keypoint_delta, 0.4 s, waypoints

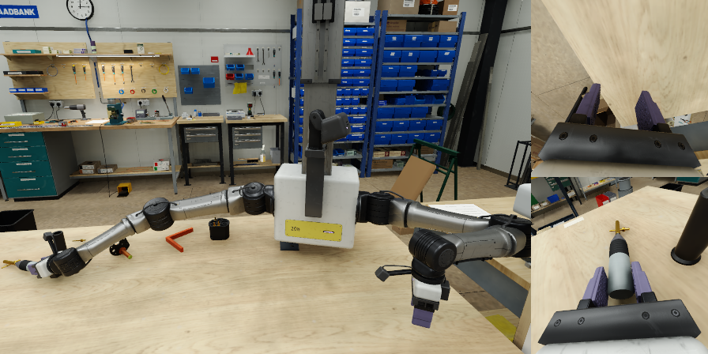R -825 652 959, -90 30 33, 34 0 94, 37. L 375 552 610, 0 100 0, 39 0 92, 56. Base. Camera 689, 0 32 95, 100 1 0

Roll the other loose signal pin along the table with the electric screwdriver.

R509498494513501533487501464 L500500500
